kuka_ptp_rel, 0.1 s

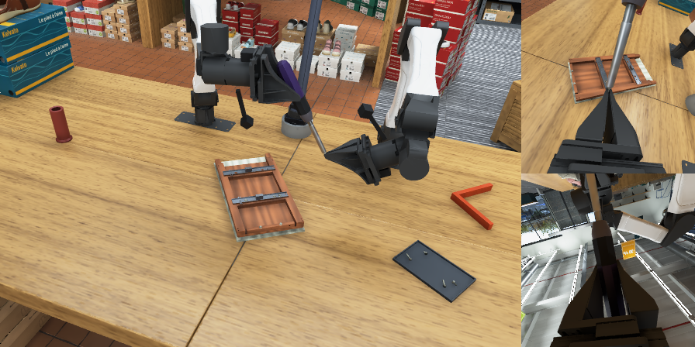R joints 31 15 93 -27 23 9, 386 84 317, -15 99 6, -99 -15 2, 27. L joints -8 3 117 55 29 96, 370 171 177, 15 -86 -48, -98 -18 2, 1. Camera 1211 289 725, -77 -26 -59, -34 94 3

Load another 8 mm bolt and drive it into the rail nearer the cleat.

R: PTP_REL {A1 0.00, A2 0.02, A3 0.00, A4 0.34, A5 0.00, A6 -0.15}
R: GRIP(16.8)
L: PTP_REL {A1 0.26, A2 -0.19, A3 -0.49, A4 0.62, A5 1.30, A6 0.00}
L: GRIP(0.0)
